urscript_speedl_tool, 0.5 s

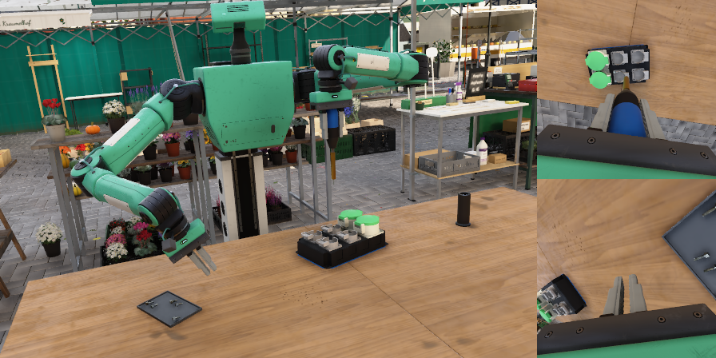R -189 511 1043, 48 87 11, -85 50 -15, 9. L 165 230 1268, 0 100 -1, -95 0 -32, 36. Base. Camera 600, -2 27 96, 100 7 0

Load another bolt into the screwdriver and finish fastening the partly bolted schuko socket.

speedl(in_tool([0.083, 0.096, -0.025, -0.60, 0.25, 1.14]), a=5) # right
rq_move(233) # right
speedl(in_tool([-0.007, -0.076, 0.205, 0.00, 0.00, 0.00]), a=5) # left
rq_move(255) # left
set_base([0.000, 0.000, 0.000])
